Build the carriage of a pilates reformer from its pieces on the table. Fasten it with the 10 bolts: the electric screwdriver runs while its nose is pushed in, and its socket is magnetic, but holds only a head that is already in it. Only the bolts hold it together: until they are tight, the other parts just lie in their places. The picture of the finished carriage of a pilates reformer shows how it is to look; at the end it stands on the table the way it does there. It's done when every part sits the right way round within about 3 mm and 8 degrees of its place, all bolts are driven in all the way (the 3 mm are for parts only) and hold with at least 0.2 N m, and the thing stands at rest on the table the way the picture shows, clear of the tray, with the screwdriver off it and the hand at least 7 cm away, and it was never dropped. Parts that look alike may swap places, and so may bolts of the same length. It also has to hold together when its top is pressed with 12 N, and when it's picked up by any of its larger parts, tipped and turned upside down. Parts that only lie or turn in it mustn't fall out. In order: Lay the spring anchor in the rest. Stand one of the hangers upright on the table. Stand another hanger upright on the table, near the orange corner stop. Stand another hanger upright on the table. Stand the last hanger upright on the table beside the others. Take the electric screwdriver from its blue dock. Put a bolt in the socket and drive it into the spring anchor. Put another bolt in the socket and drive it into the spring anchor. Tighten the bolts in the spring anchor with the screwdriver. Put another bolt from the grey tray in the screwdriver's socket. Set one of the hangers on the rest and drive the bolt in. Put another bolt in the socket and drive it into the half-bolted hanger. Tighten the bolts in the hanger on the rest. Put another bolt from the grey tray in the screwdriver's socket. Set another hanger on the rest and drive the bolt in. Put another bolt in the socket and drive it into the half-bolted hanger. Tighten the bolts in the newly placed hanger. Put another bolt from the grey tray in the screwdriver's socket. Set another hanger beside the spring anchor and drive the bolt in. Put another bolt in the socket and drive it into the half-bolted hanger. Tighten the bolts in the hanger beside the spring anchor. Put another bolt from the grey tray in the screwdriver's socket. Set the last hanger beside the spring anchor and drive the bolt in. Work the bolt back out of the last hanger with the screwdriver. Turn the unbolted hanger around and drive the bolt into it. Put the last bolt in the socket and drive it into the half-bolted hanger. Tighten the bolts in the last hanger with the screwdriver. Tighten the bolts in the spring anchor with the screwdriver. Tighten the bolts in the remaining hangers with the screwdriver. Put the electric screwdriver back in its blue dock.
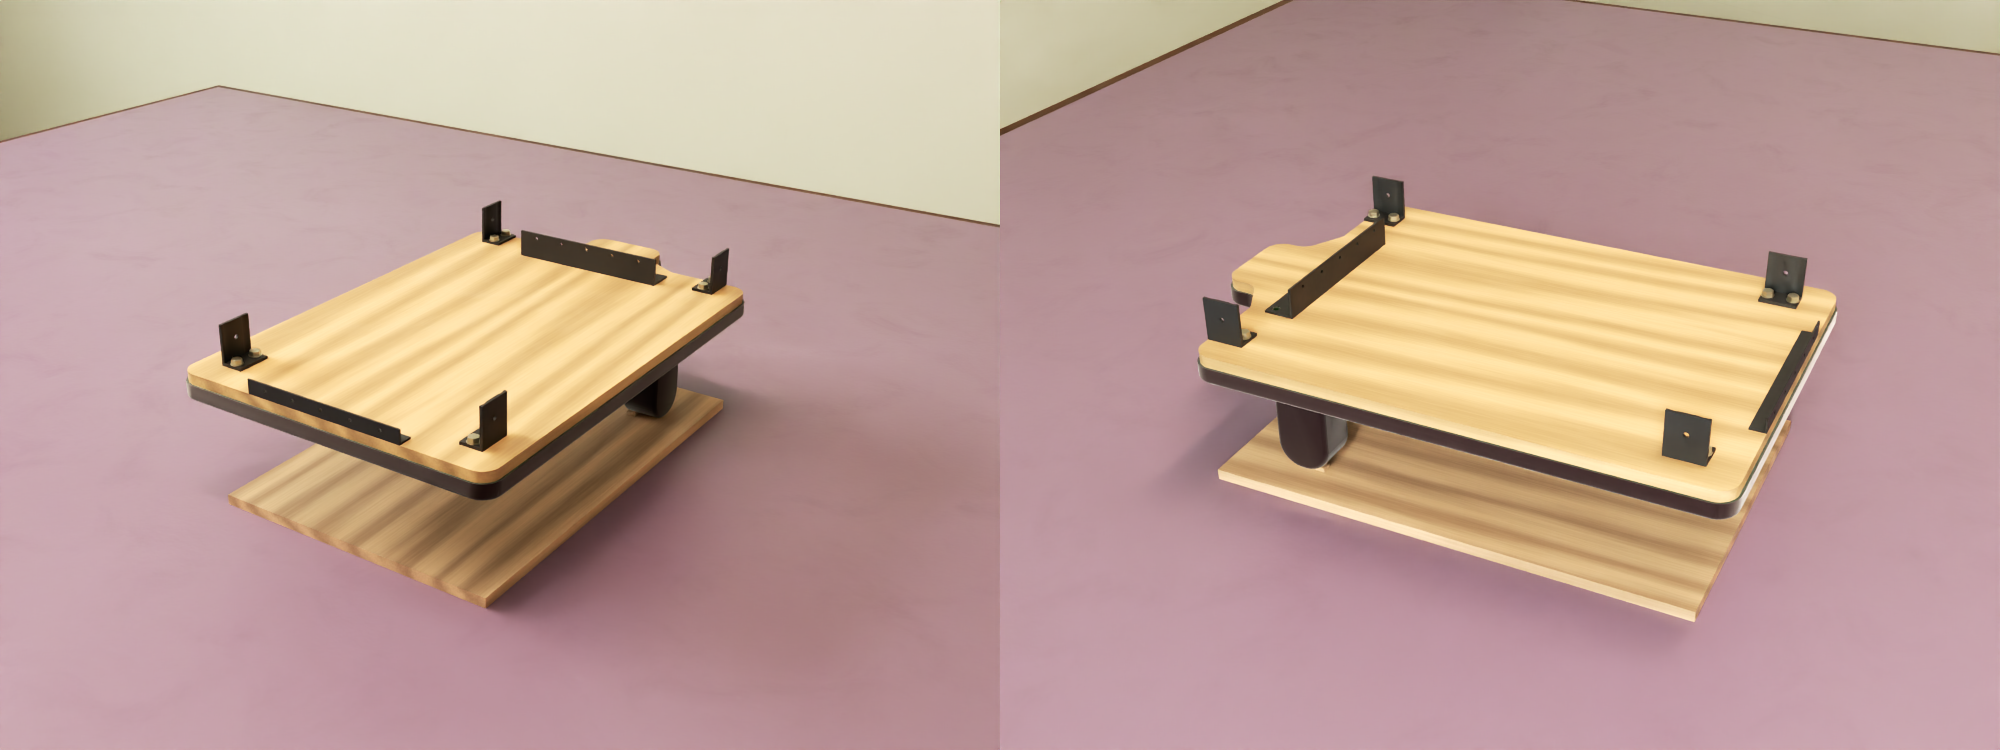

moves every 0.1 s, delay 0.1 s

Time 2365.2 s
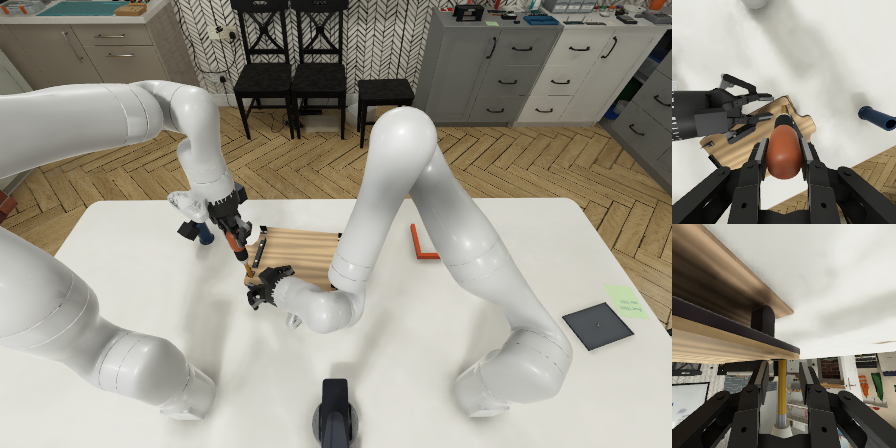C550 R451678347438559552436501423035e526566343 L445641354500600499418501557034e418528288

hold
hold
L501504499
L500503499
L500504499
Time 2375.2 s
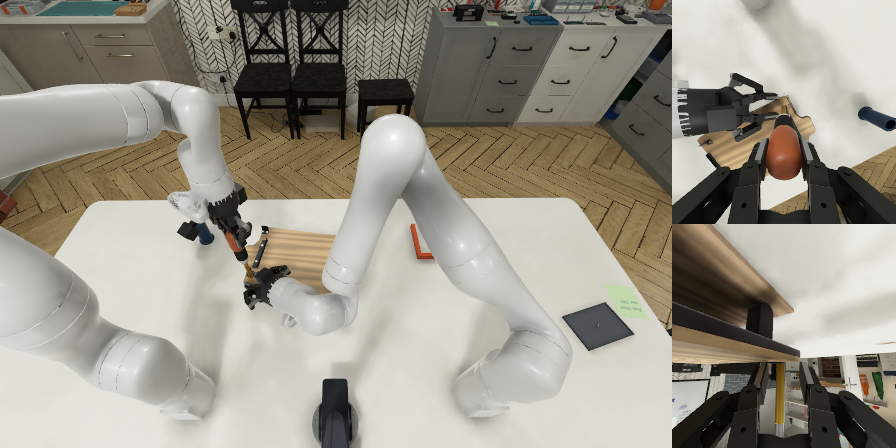C550 R448680348438557554436502423035e523569343 L444641354500600499418501557034e418528288

hold
hold
hold
hold
hold
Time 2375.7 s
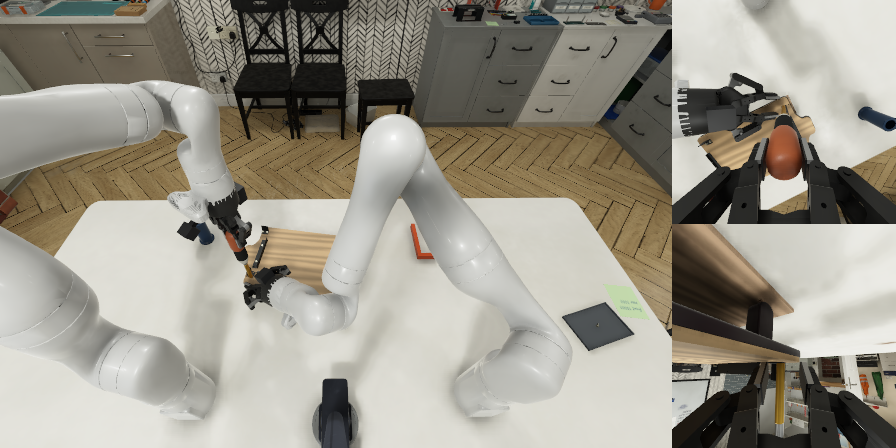C550 R448680348438557554436502423035e523569343 L444641354500600499418501557034e418528288

hold
hold
hold
hold
hold
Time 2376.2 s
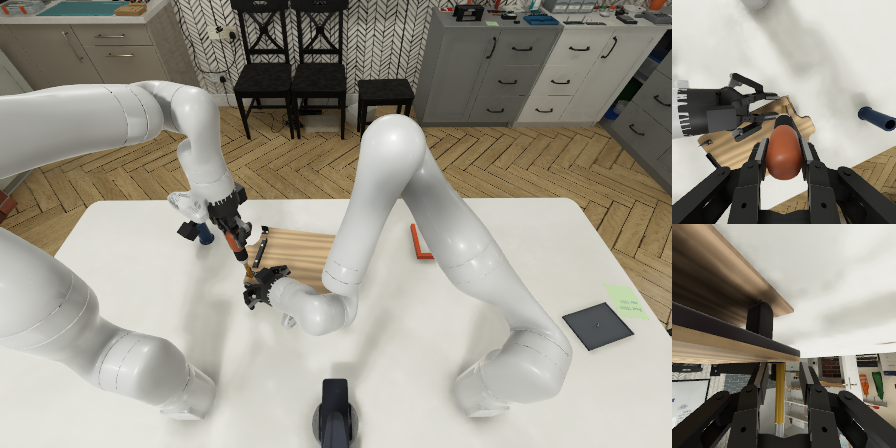C550 R448680348438557554436502423035e523569343 L444641354500600499418501557034e418528288

hold
hold
hold
hold
hold
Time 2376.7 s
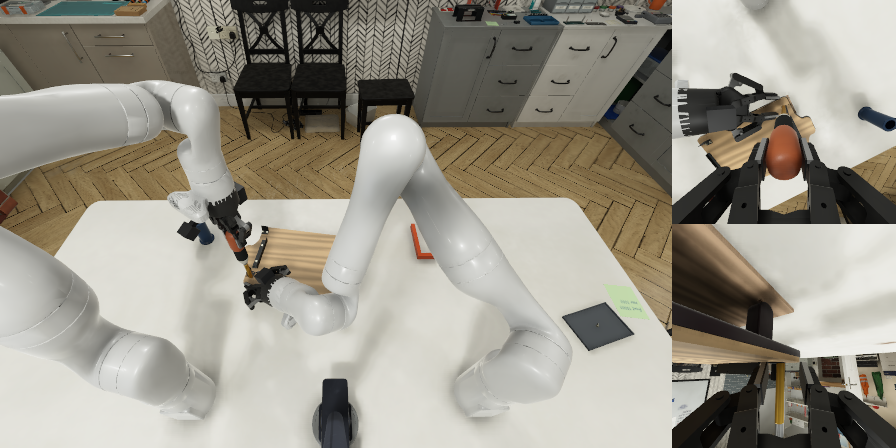C550 R448680348438557554436502423035e523569343 L444641354500600499418501557034e418528289

hold
hold
L501496501500502500500
L501497500500504500500
L501497500500508500500
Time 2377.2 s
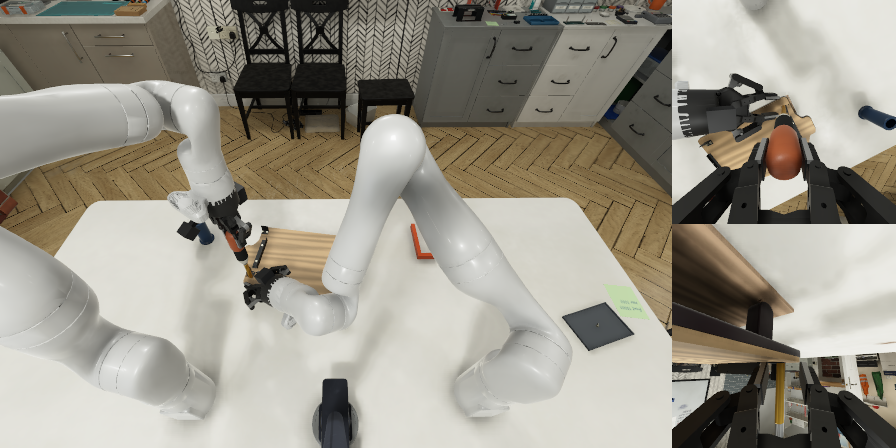C550 R448680348438557554436502423035e523569343 L444641354500600499419501558034e418528288

L501497500500514500500
L501497500500518500500
L501497500500520500500
L501497500500521500500
L501497500500520500500
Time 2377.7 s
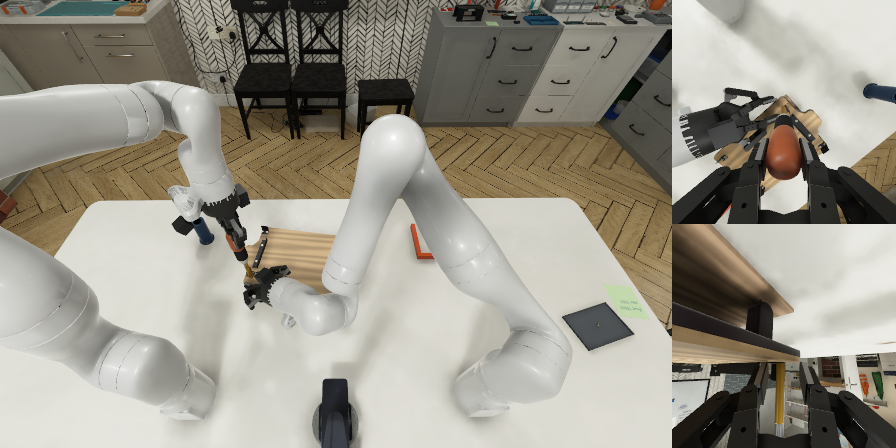C550 R448680348438557554436502423035e523569343 L444641354499600499439501579034e418528288

L501497500500516500500
L502497500500511500500
L502497500500506500500
hold
hold
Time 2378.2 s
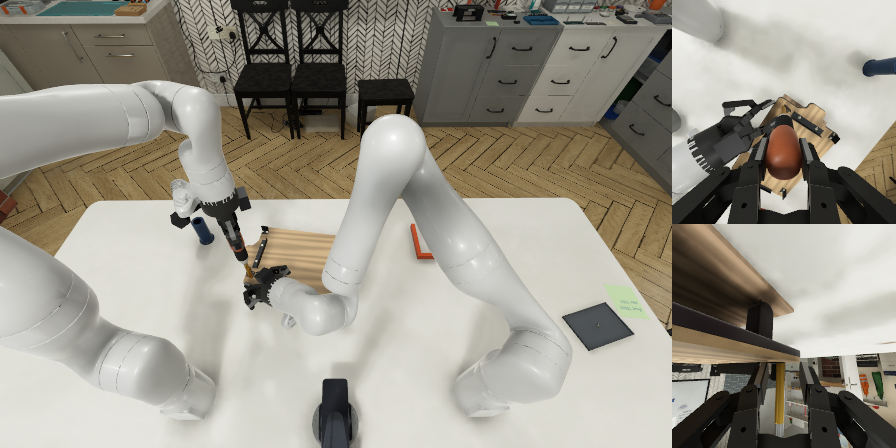C550 R448680348438557554436502423035e523569343 L444641354499600499457501590034e418528289

hold
hold
hold
hold
hold
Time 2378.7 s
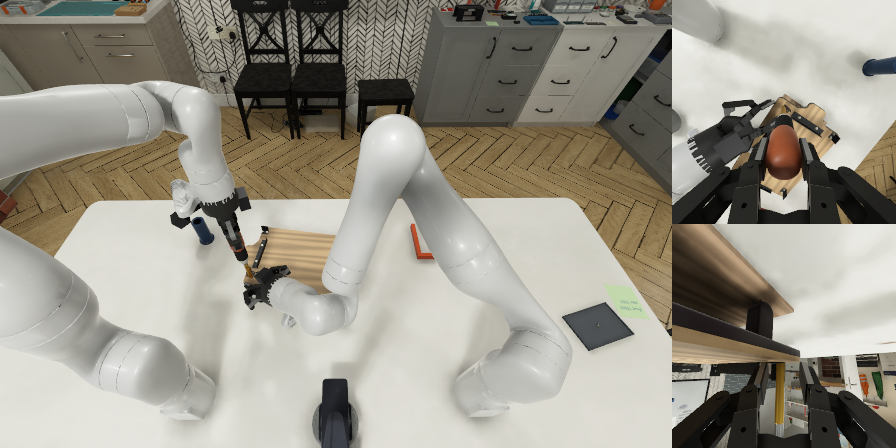C550 R448680348438557554436502423035e523569343 L444641354499600499457501590034e418528288

L502497500499499500500
L502497500500497500500
L502497500500493500500
L502497500500488500500
L501497501500484500500
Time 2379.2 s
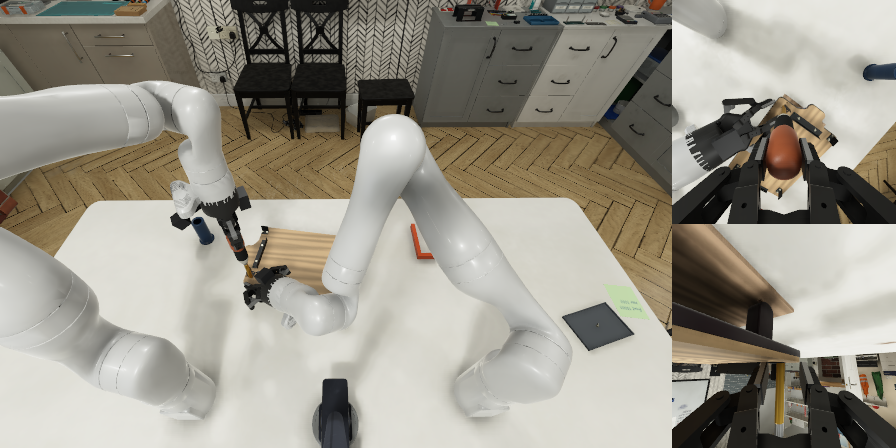C550 R448680348438557554436502423035e523569343 L444641354499600499450500587034e418528288

L501497501500483499500
L501497501500484499500
L501497501500488500500
L501497501500493500500
hold
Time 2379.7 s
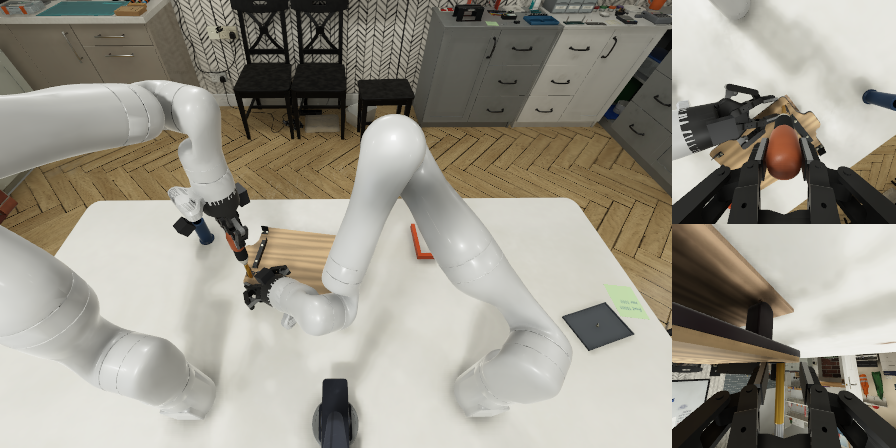C550 R448680348438557554436502423035e523569343 L444641354499600499430501571034e418528289

hold
hold
hold
hold
hold
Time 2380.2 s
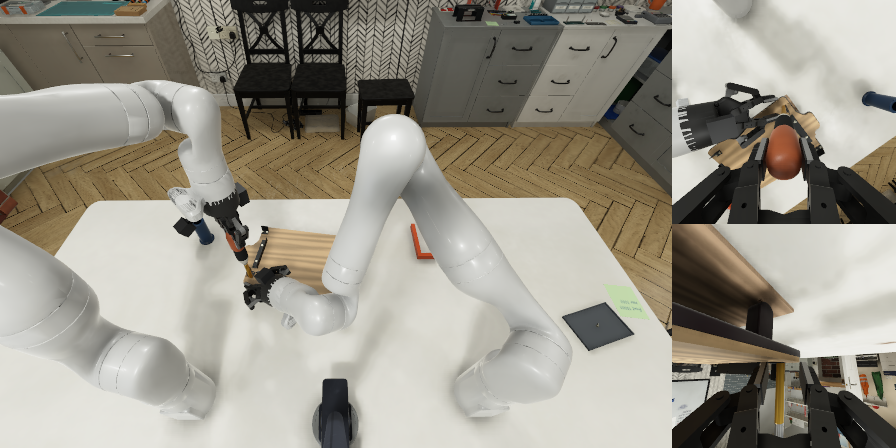C550 R448680348438557554436502423035e523569343 L444641354499600499429501571034e418528289

hold
hold
hold
hold
hold
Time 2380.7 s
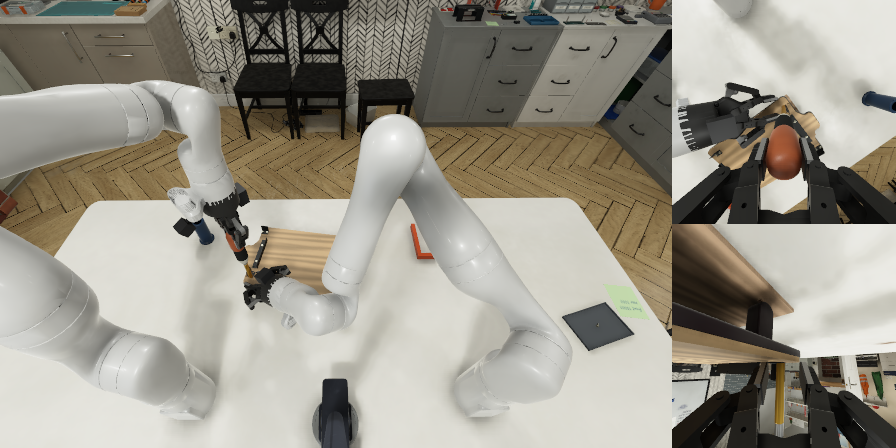C550 R448680348438557554436502423035e523569343 L444641354500600499429500571034e418528288

hold
hold
hold
hold
hold
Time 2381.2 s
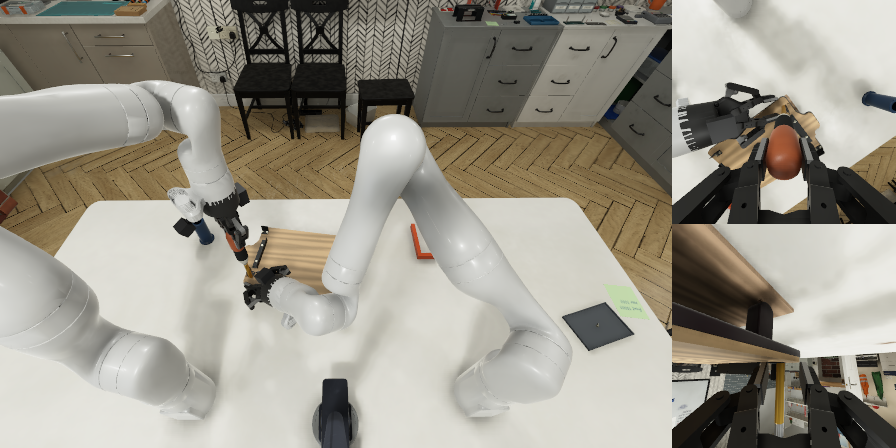C550 R448680348438557554436502423035e523569343 L444641354500600499429500570034e418528288

hold
hold
hold
hold
hold
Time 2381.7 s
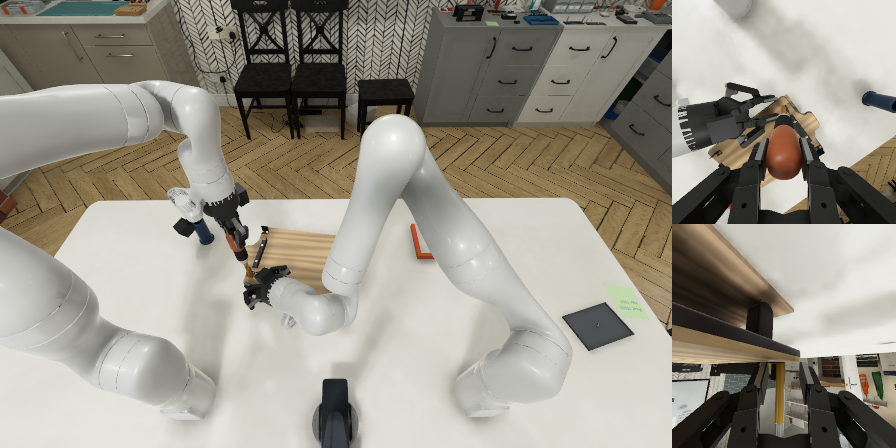C550 R448680348438557554436502423035e523569343 L444641354500600499429500570034e418528288

hold
hold
hold
hold
hold
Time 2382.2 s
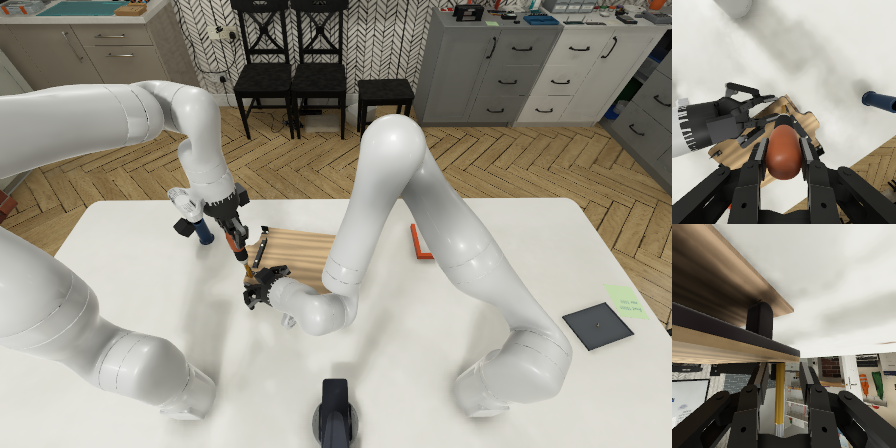C550 R448680348438557554436502423035e523569343 L444641354500600499429500571034e418528288

hold
hold
hold
hold
hold
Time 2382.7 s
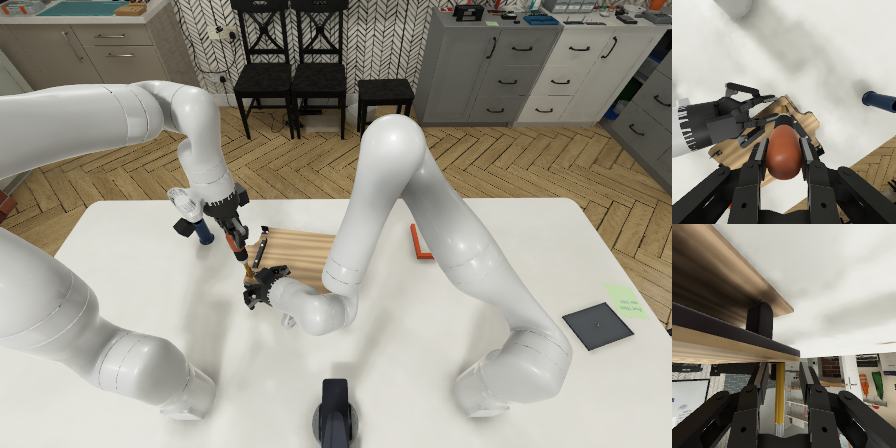C550 R448680348438557554436502423035e523569343 L444641354500600499429500570034e418528288

hold
hold
hold
hold
hold
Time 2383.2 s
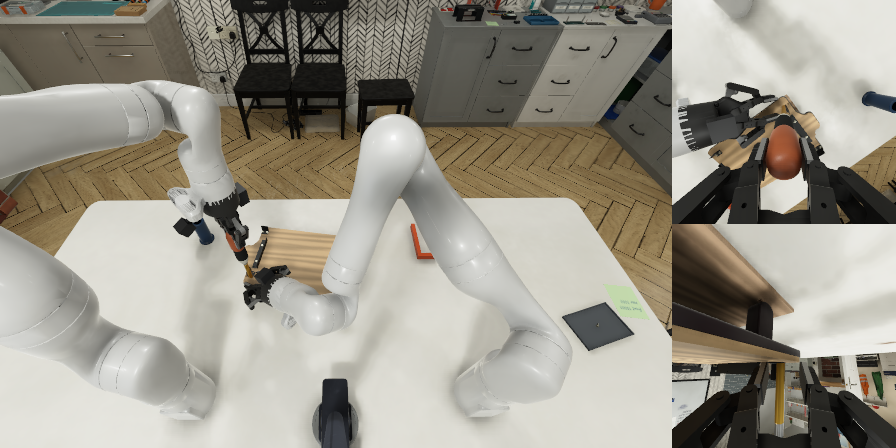C550 R448680348438557554436502423035e523569343 L444641354500600499429501570034e418528289

hold
hold
hold
hold
hold
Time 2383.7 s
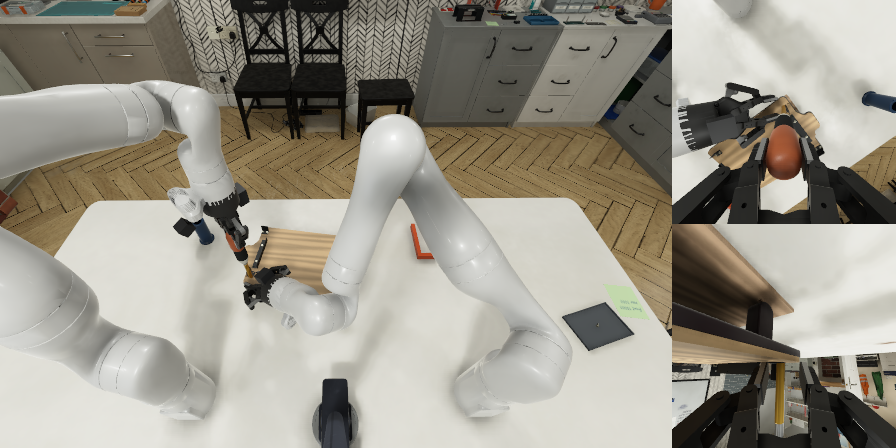C550 R448680348438557554436502423035e523569343 L444641354500600499429500570034e418528288

hold
hold
hold
hold
hold
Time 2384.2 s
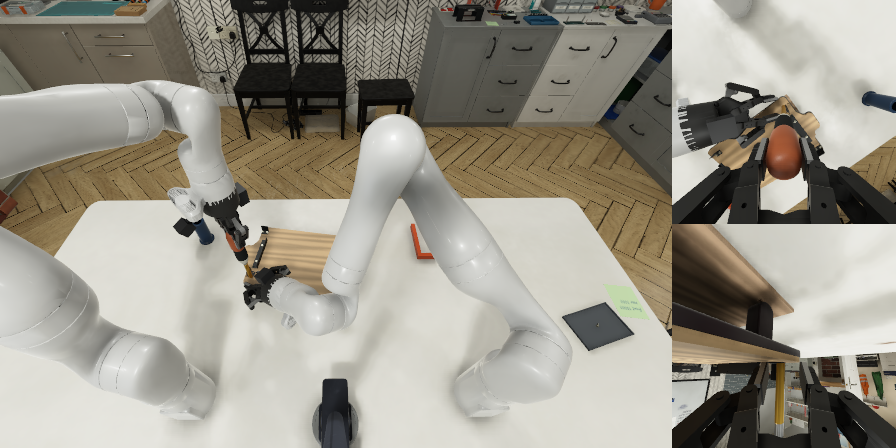C550 R448680348438557554436502423035e523569343 L444641354499600499429500571034e418528288

hold
hold
hold
hold
hold
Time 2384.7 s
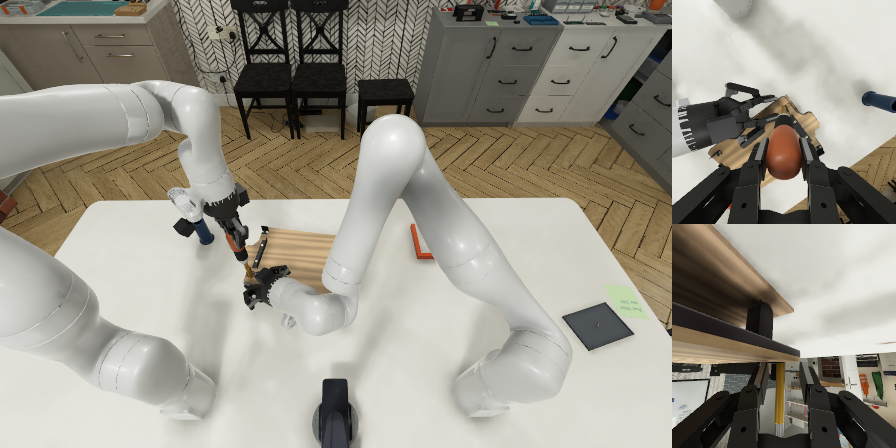C550 R448680348438557554436502423035e523569343 L444641354499600499429500570034e418528288

hold
hold
hold
hold
hold
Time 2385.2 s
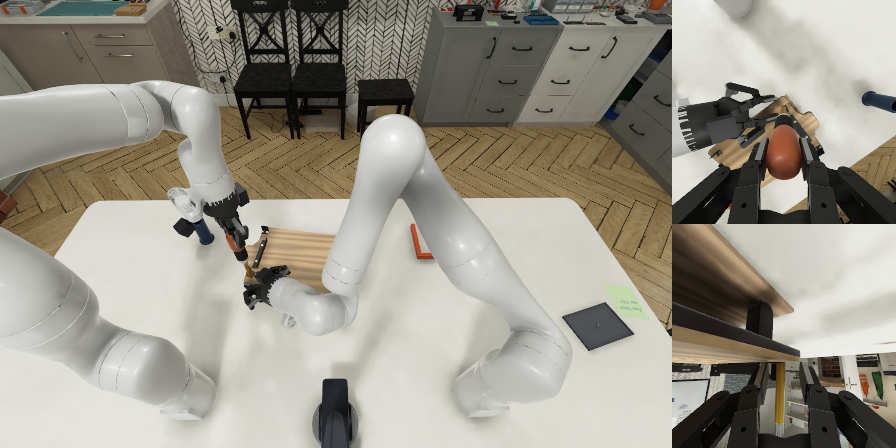C550 R448680348438557554436502423035e523569343 L444641354499600499429500570034e418528288

hold
hold
hold
hold
hold
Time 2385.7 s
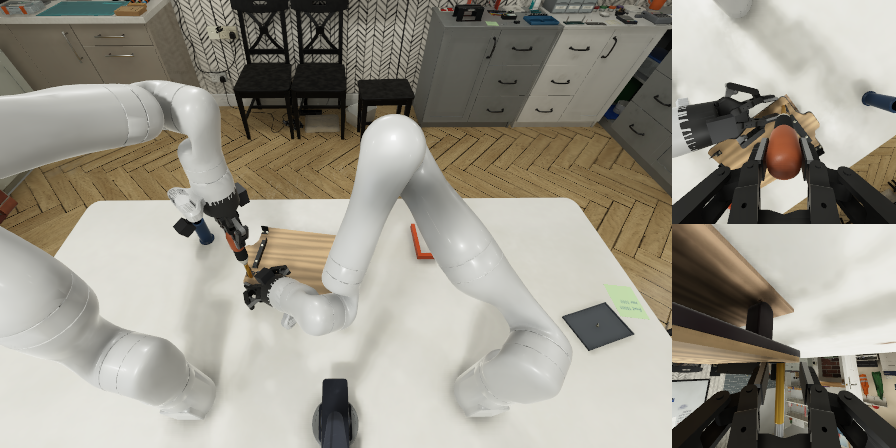C550 R448680348438557554436502423035e523569343 L444641354499600499429500571034e418528288

hold
hold
hold
hold
hold
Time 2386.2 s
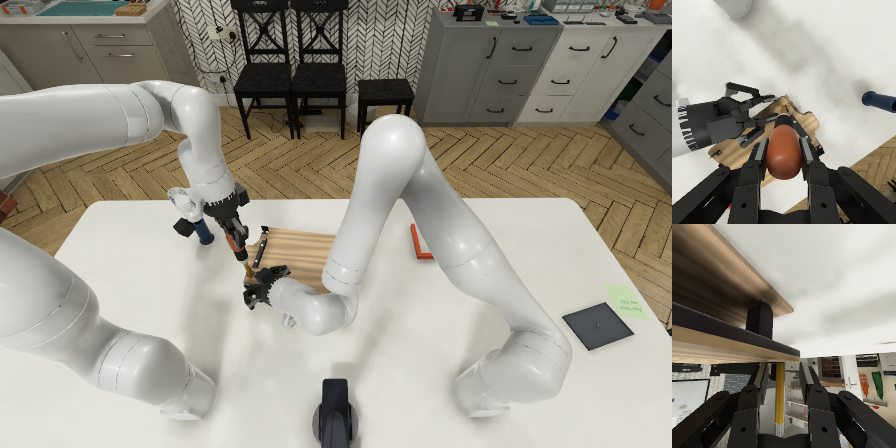C550 R448680348438557554436502423035e523569343 L444641354500600499429500570034e418528288

hold
hold
hold
hold
hold
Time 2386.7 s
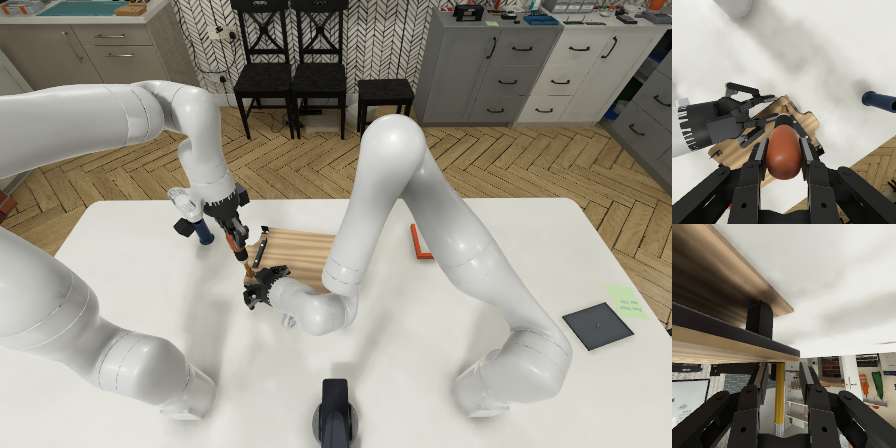C550 R448680348438557554436502423035e523569343 L444641354499600499429500571034e418528288

hold
hold
hold
hold
hold
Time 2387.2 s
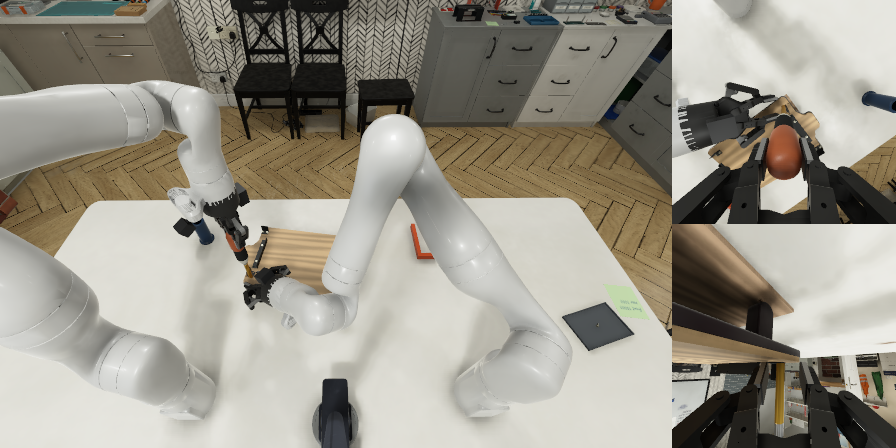C550 R448680348438557554436502423035e523569343 L444641354500600499429500570034e418528288

hold
hold
hold
hold
hold
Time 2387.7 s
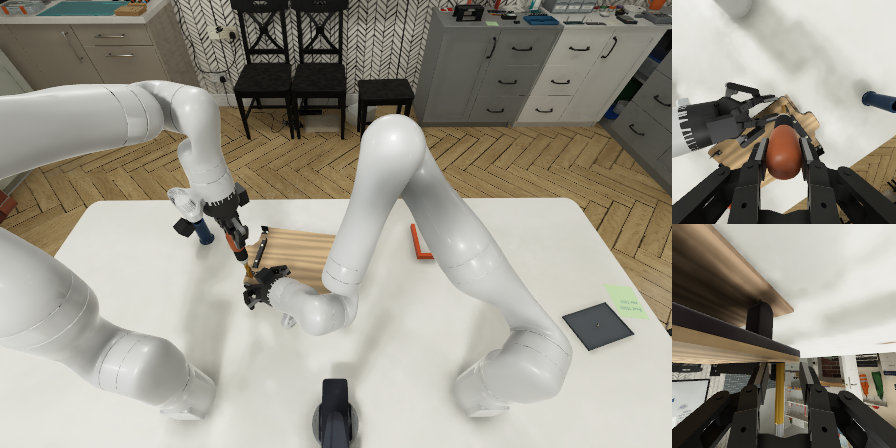C550 R448680348438557554436502423035e523569343 L444641354500600499429500570034e418528288

hold
hold
hold
hold
hold
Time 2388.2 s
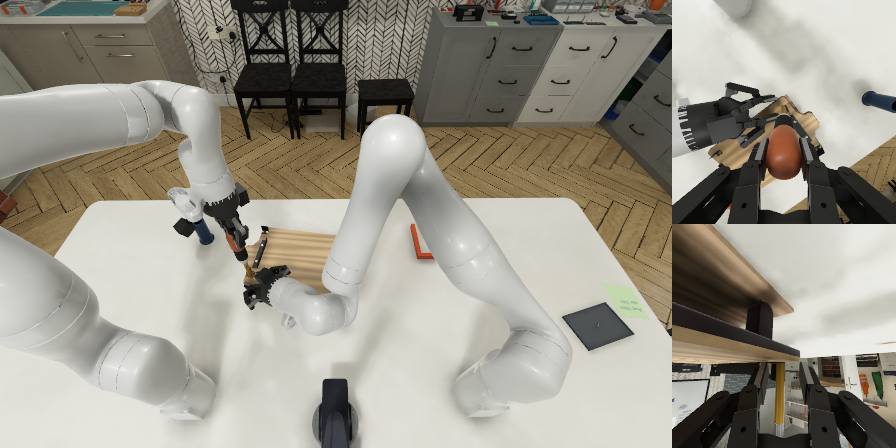C550 R448680348438557554436502423035e523569343 L444641354500600499429500570034e418528288

hold
hold
hold
hold
hold
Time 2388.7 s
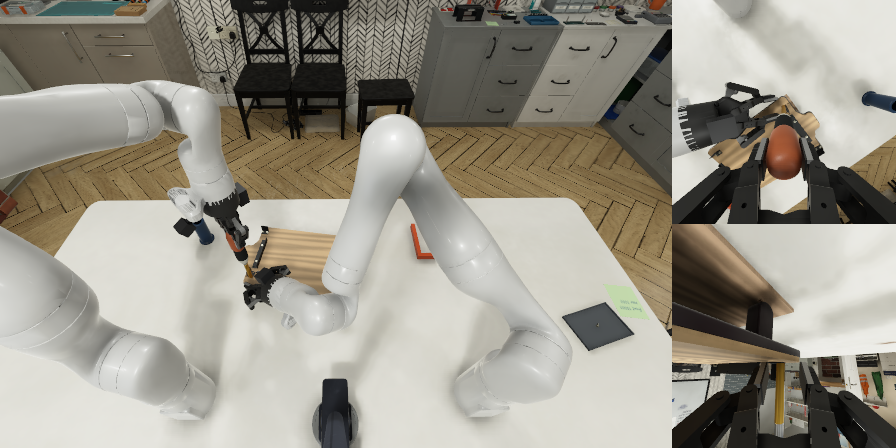C550 R448680348438557554436502423035e523569343 L444641354499600499429500570034e418528288

hold
hold
hold
hold
hold
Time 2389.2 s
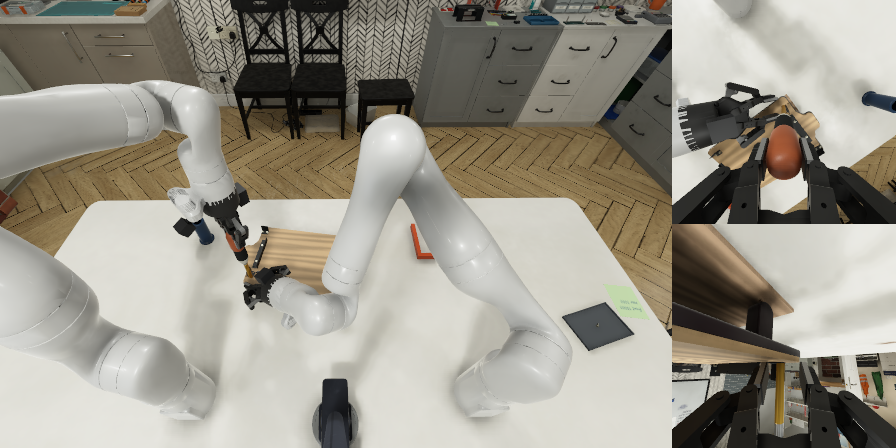C550 R448680348438557554436502423035e523569343 L444641354500600499429500570034e418528288

hold
hold
hold
hold
hold
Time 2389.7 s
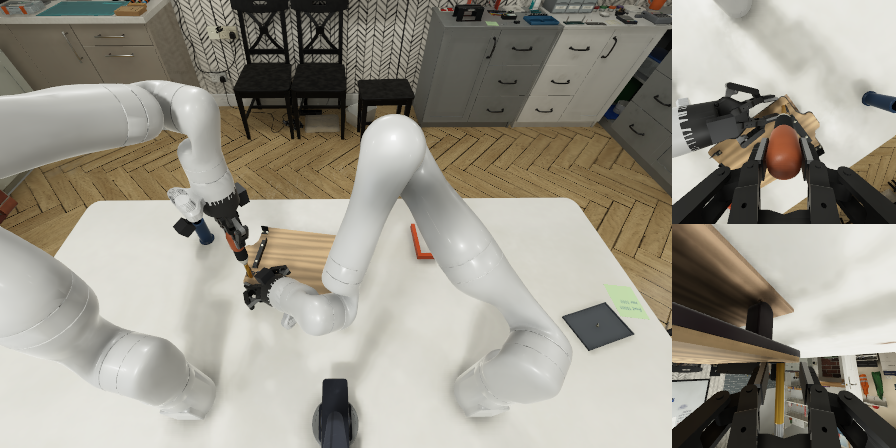C550 R448680348438557554436502423035e523569343 L444641354500600499429500570034e418528288

hold
hold
hold
hold
hold
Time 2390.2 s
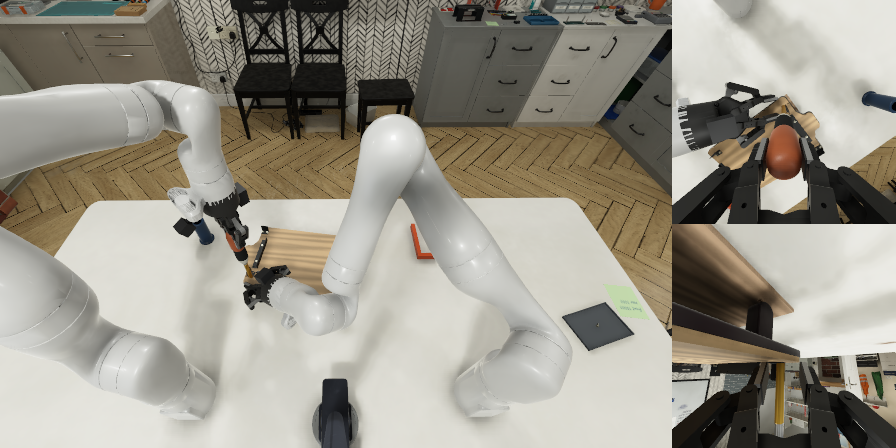C550 R448680348438557554436502423035e523569343 L444641354500600499429500570034e418528288

hold
hold
hold
hold
hold
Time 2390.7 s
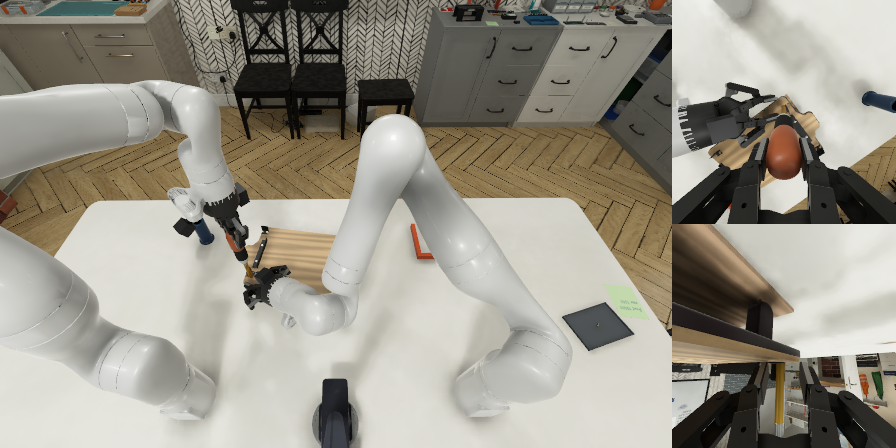C550 R448680348438557554436502423035e523569343 L444641354500600499429500571034e418528288

hold
hold
hold
hold
hold
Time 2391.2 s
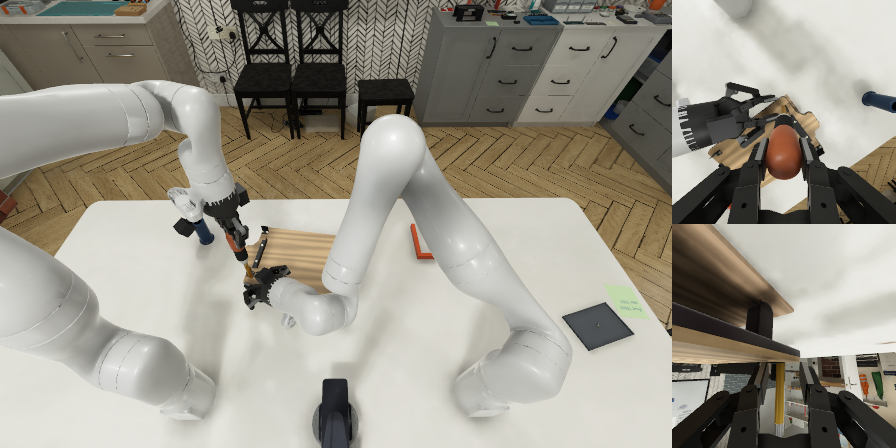C550 R448680348438557554436502423035e523569343 L444641354500600499429500570034e418528288

hold
hold
hold
hold
hold
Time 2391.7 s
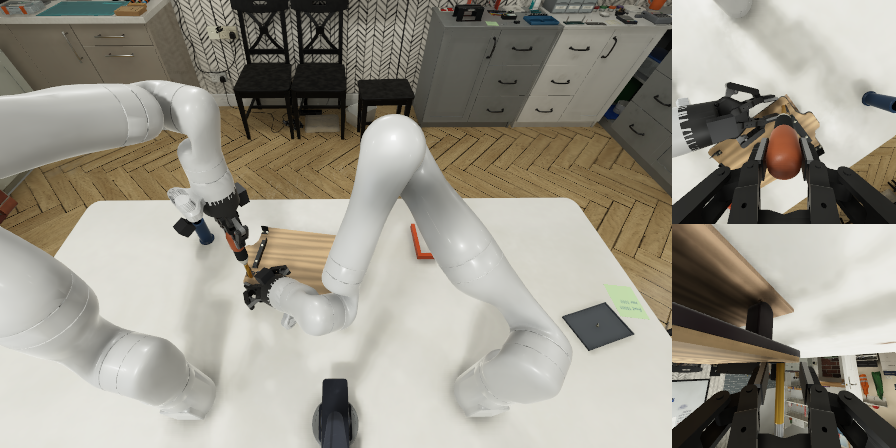C550 R448680348438557554436502423035e523569343 L444641354500600499429500570034e418528288

hold
hold
hold
hold
R501511500 L501498500
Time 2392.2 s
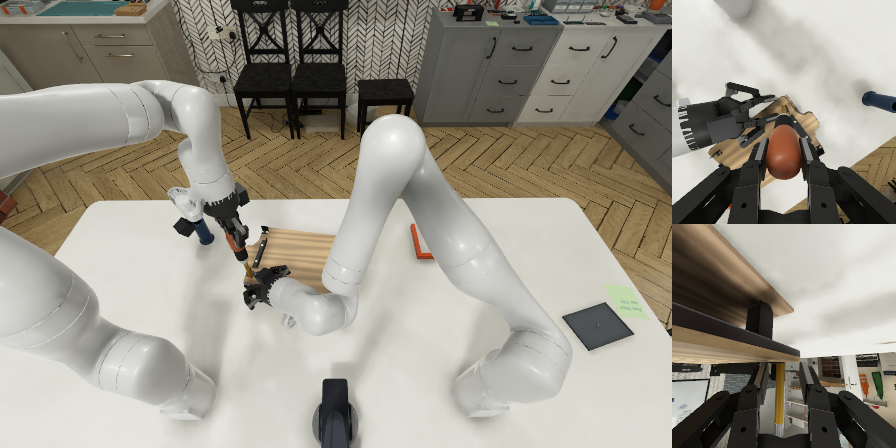C550 R448680348438557554436502423035e523569343 L444641354500600499429501570034e418528289

R501510500
R501508500
R501507500
R501506500 L501499500
R501504500
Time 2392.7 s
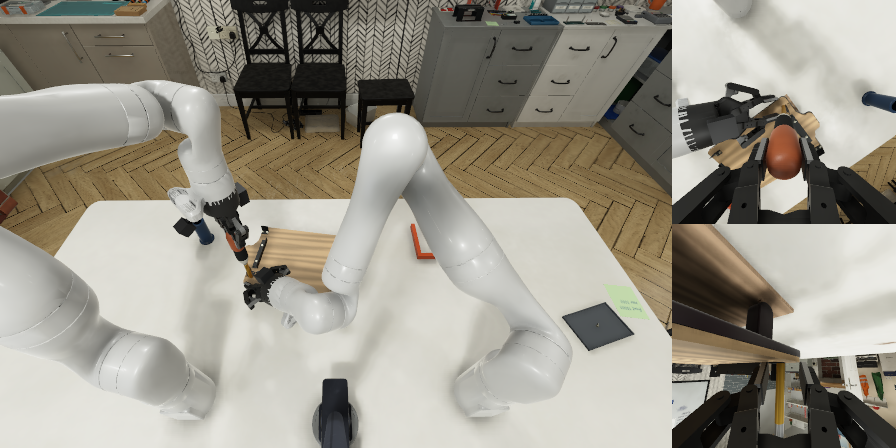C550 R448680348438558553436502423035e524569343 L444641354499600499429500570034e418528288

R501503500 L501500500
R501502500
hold
hold
L501500500
